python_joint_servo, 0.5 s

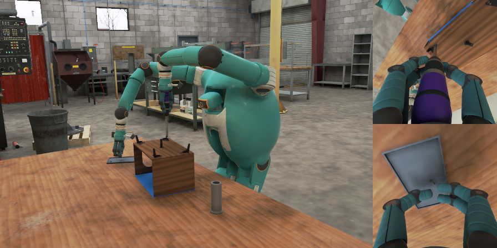R joints 100 60 -133 86 -69 32 160, 506 -354 790, 13 1 -99, 61 79 9, 7, tips 0 -13 129, 12 12 131, -12 12 130. L joints 113 35 -77 99 -72 85 128, 374 -43 1070, 1 -4 -100, 77 64 -2, 21, tips 0 19 144, 12 -19 146, -12 -17 146. Torso joints 484. Base. Camera 1099 1338 1319, -51 -84 -20, -85 52 -3
right.servo_j([1.737, 1.049, -2.317, 1.493, -1.212, 0.561, 2.786])
right.gripper.move(0.007)
right.move_thumb(0.000, -0.013, 0.129)
right.move_index(0.012, 0.012, 0.131)
right.move_middle(-0.012, 0.012, 0.130)
left.servo_j([1.973, 0.607, -1.343, 1.730, -1.257, 1.487, 2.231])
left.gripper.move(0.021)
left.move_thumb(0.000, 0.019, 0.144)
left.move_index(0.012, -0.019, 0.146)
left.move_middle(-0.012, -0.017, 0.146)
torso.move(0.484)
base.move(0.000, 0.000, 0.000)

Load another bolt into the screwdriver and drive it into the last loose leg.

right.servo_j([1.712, 1.036, -2.317, 1.477, -1.215, 0.543, 2.786])
right.gripper.move(0.008)
right.move_thumb(0.000, -0.012, 0.129)
right.move_middle(-0.012, 0.011, 0.130)
left.servo_j([1.971, 0.606, -1.343, 1.728, -1.256, 1.487, 2.229])
left.gripper.move(0.006)
left.move_thumb(0.000, -0.010, 0.129)
left.move_index(0.012, 0.006, 0.134)
left.move_middle(-0.012, 0.002, 0.137)
